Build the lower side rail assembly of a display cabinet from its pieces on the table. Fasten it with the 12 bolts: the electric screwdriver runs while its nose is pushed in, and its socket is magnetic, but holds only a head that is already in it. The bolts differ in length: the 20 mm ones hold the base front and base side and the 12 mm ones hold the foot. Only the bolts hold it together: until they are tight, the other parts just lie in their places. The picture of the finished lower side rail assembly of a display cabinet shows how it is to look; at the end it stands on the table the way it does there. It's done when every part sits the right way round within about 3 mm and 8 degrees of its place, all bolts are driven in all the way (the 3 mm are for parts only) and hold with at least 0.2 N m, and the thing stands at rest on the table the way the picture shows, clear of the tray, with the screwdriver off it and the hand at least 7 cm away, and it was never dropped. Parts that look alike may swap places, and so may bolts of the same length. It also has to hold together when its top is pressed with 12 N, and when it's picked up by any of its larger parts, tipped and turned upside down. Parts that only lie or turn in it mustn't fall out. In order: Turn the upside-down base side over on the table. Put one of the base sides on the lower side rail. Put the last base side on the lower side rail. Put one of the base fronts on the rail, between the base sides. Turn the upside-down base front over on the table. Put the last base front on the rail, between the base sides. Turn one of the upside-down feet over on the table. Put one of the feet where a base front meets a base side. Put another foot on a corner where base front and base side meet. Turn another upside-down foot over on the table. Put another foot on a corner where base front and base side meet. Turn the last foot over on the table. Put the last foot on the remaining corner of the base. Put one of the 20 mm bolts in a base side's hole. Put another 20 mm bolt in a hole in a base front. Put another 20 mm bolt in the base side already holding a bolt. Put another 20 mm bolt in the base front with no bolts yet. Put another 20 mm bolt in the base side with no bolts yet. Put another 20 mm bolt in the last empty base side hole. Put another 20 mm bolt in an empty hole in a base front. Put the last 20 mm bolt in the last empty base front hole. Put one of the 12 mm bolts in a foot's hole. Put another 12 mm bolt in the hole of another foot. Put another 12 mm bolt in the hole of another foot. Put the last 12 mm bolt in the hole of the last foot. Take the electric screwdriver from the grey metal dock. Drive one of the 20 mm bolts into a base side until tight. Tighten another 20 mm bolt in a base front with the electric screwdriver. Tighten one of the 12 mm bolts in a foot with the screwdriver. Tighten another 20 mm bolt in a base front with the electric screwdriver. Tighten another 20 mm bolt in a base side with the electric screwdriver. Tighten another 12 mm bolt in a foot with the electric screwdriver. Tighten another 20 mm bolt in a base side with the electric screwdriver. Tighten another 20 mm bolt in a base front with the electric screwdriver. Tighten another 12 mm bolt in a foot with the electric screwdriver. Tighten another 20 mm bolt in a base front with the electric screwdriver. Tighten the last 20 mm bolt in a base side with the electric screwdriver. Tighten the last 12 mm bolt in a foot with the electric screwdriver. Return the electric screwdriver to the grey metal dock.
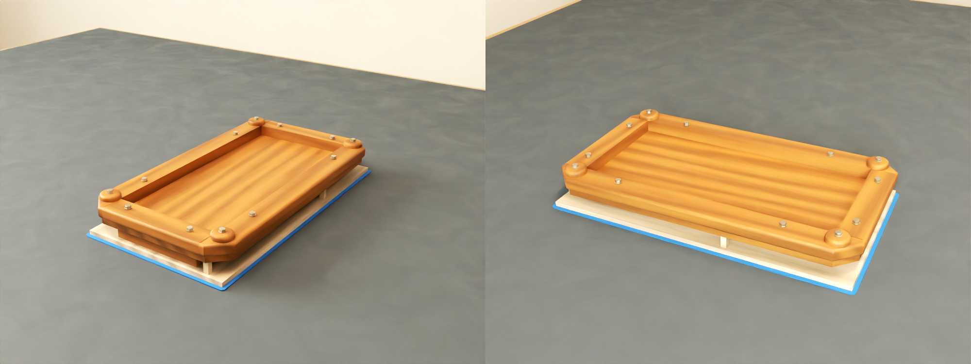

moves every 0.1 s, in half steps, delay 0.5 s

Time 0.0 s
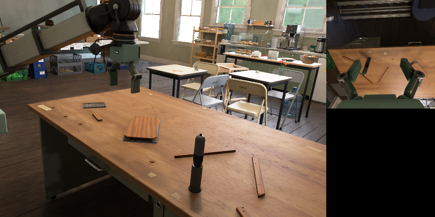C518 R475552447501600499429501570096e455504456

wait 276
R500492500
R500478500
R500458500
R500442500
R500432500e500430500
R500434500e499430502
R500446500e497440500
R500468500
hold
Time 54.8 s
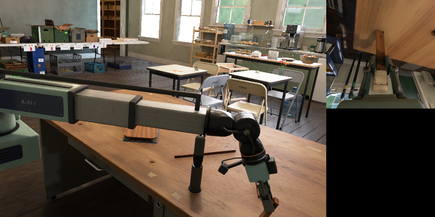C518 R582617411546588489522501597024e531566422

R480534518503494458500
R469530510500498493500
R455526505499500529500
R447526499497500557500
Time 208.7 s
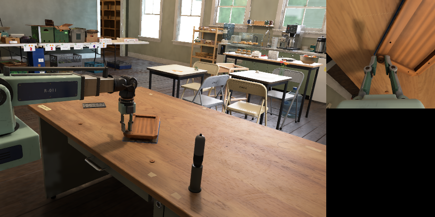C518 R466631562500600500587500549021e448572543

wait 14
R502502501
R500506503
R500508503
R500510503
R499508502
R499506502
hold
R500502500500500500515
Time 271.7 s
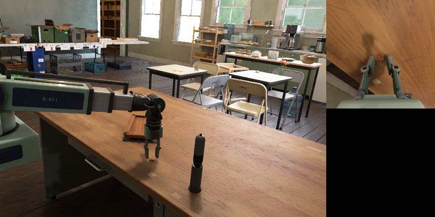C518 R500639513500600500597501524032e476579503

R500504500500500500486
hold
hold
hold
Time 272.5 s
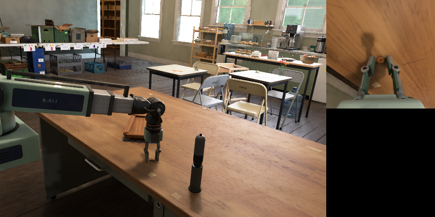C518 R500642513500600500597500524021e476581503

hold
hold
hold
hold
hold
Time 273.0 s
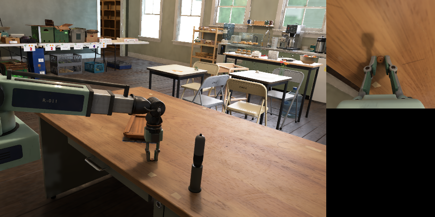C518 R500642513500600500597500524021e477581503

hold
R500498500
R500494500
R499486502
R499480504
R500474517
R501470533
R503462561
R503456586
R502456604
R501458613
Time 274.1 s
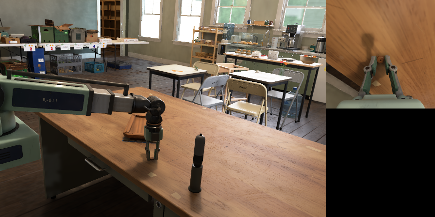C518 R500640513500600500597500524021e476579503

R502464619
R502470622
R503480624
R501490623
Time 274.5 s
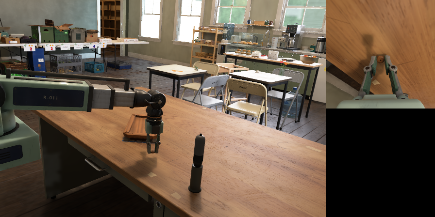C518 R500633525500600499597500524021e477574513

R500504608
R500514586
R501520554
R501520530
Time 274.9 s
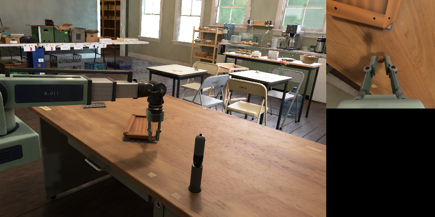C518 R501628544500600499597500524021e479569530

R499514512
hold
hold
R500502500
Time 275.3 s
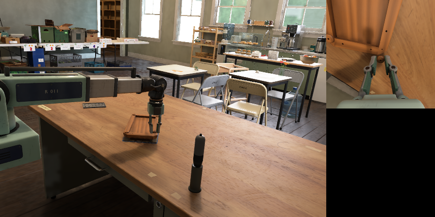C518 R501629559500600499597500524021e480570544

hold
hold
hold
hold
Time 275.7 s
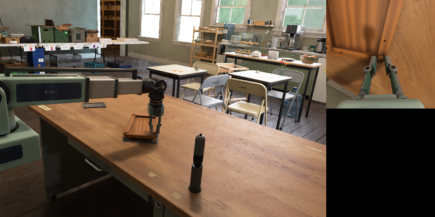C518 R501631561500600500597500524021e480572545

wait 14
R500502500
R500506500
R500510500
hold
R500506500
R500504500
R500502500500500500514
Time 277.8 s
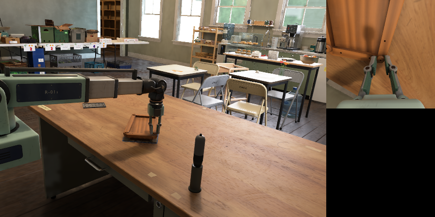C518 R501631561500600500597500524021e480572545

hold
hold
R500500500500500500485
hold
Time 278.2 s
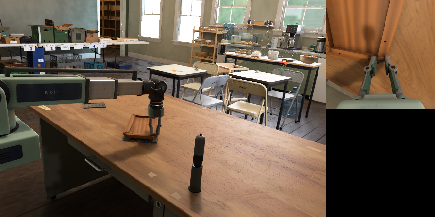C518 R501632561500600500597500524021e480573545

hold
hold
hold
hold
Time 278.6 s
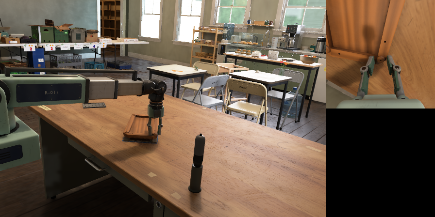C518 R501633561500600500597500524035e480573545

hold
hold
hold
hold
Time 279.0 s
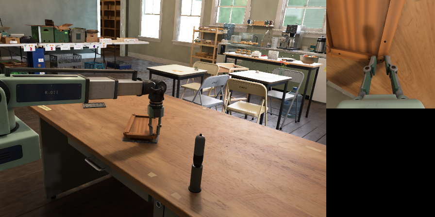C518 R501633561500600500597500524023e480573545

hold
hold
hold
hold
R500500500500500500506
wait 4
R502498501
R502492501
R502482501
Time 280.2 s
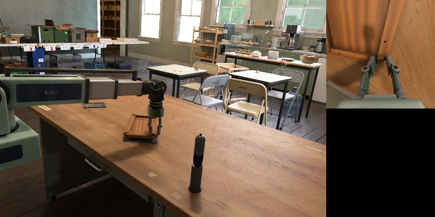C518 R501633561500600500597500524029e480573545

R500476500
R498476499
R498482499
R500490500
hold
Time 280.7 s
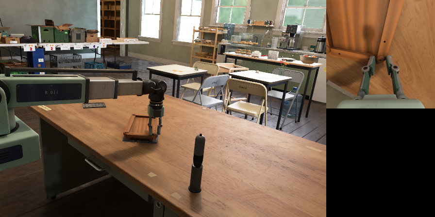C518 R501632561500600500597500524029e480573545

hold
hold
hold
hold
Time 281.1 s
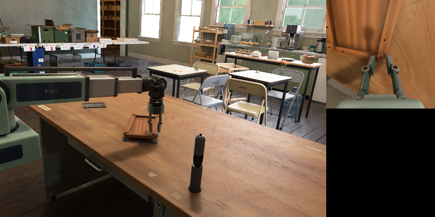C518 R501628561500600500597500524029e480570545

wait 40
R500498500
R500494500
R500484500
R500478500
R500474500
R500476500
R500482500
hold
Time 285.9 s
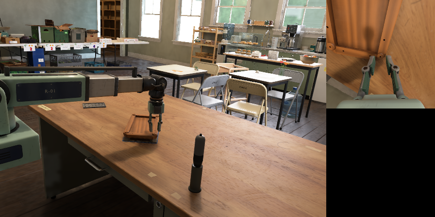C518 R501628561500600500597500524029e480569545

hold
hold
hold
hold
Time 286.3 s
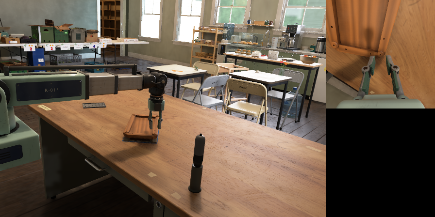C518 R501624561500600500597500524029e480566545

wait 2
B500508500
B501522500
B501538500
B500550501
B500556501
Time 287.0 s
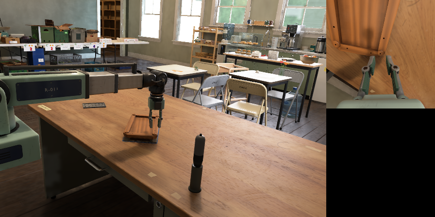C518 R501623561500600500597500524029e480565545

B500557500
B500551500
B500539500
B500523500
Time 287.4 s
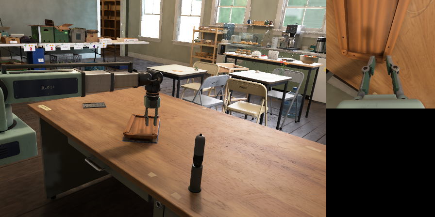C518 R489623573500600500597500524029e471565555

hold
hold
hold
hold
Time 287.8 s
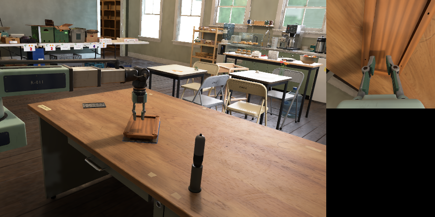C518 R476623587500600500597500524029e456565570

hold
hold
hold
hold
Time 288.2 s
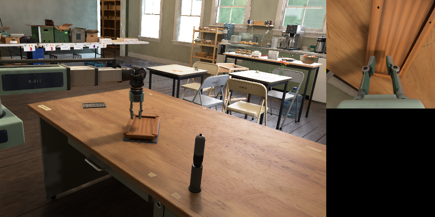C518 R475623587500600500597500524029e454565571

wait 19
R499496502
R494492508502496501540
R484488526504490501540
R468490549510480503540
R447498578514468505540
R432506599519458508540
R423512612520452509526
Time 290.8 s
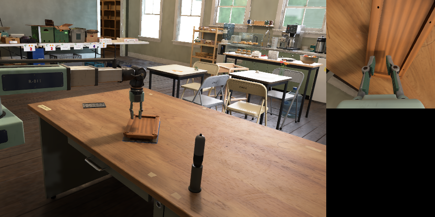C518 R475623588500600500597500524029e454565572

R418514616522450511500
R418516616521448512500
R420516617521448515500
R421518615520448517500
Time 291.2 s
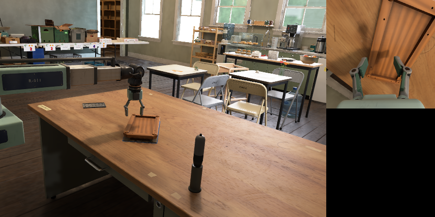C518 R469621596498600505593500536074e450564577

R418518616519450518500
R418518616516450519500
R419518619515450520500
R416516619514448522500
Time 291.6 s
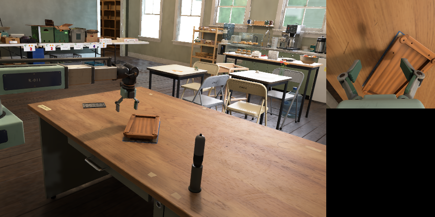C518 R456624615489598514580500560096e444567589

R413516620514448522500
R414514618511448522500
R417514618510450524500
R420514617507450525500
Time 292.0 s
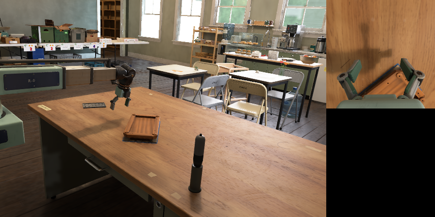C518 R441627636473595518557500582096e440572605

R420514617507450525500
R416514615504450525500
R416514612503450524500
R419514612500450524500
